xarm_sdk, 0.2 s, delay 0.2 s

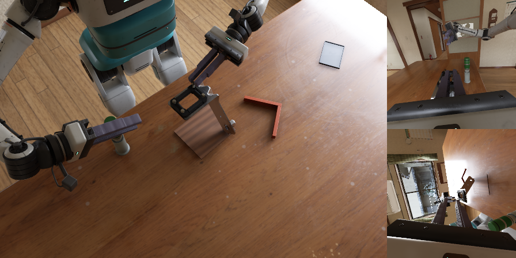R 447 -201 1076, 0 94 -33, -27 -32 -91, 25. L 376 29 992, 25 -95 -17, -96 -26 3, 11. Base. Camera 868 -302 1828, -38 25 -89, 55 83 0
right.set_servo_cartesian([447.0, -200.6, 1076.4, -110.0, 14.6, -5.3])
right.set_gripper_position(168)
left.set_servo_cartesian([375.8, 29.0, 991.7, 168.5, -80.0, -63.6])
left.set_gripper_position(72)
base.move(0.0, 0.0, 0.0)

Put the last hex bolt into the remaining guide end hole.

right.set_servo_cartesian([446.8, -200.5, 1076.3, -110.1, 14.7, -5.2])
left.set_servo_cartesian([376.3, 29.7, 987.6, 168.6, -80.0, -63.6])
left.set_gripper_position(50)
base.move(-0.1, 0.0, 0.0)
